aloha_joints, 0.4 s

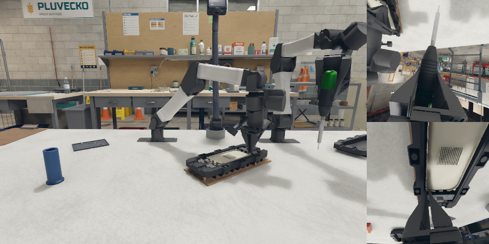R joints 54 48 50 80 76 -85, 336 81 54, -18 16 -97, -65 -76 0, 6. L joints -11 -9 95 54 48 -39, 406 273 252, 59 -57 -57, 69 72 0, 35. Camera 1019 -143 312, -97 -3 -22, -3 100 0
[-0.198, -0.152, 1.655, 0.945, 0.830, -0.678, 0.47, 0.949, 0.842, 0.876, 1.399, 1.331, -1.483, 0.08]

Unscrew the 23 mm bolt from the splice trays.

[-0.198, -0.152, 1.655, 0.945, 0.830, -0.678, 0.33, 0.949, 0.853, 0.854, 1.430, 1.331, -1.570, 0.03]
